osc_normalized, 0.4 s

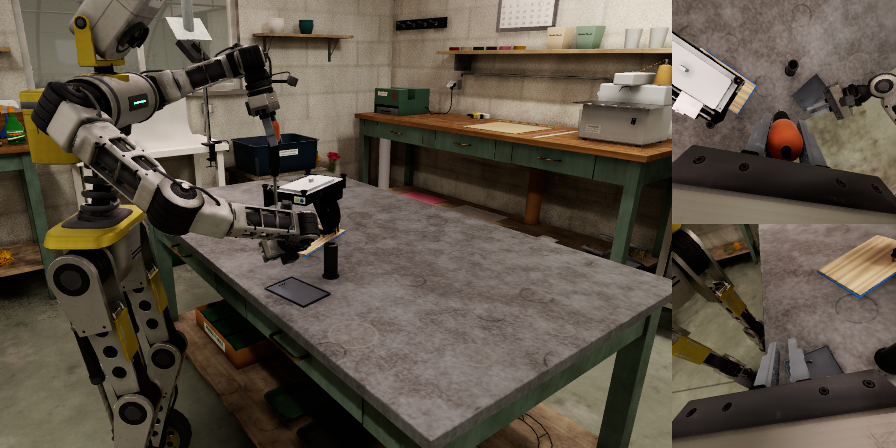R 411 -36 856, -46 65 -60, 81 58 1, 14. L 420 88 1130, 25 -4 -97, -13 -99 0, 34. Base. Camera 567 -1196 1336, 1 95 -32, 100 -1 0

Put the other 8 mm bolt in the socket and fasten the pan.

[-0.004, -0.018, -0.017, -0.240, -0.254, 0.637, 0.77, -0.024, 0.466, 0.130, -0.007, -0.003, 0.333, 0.56, 0.000, 0.000, 0.000]
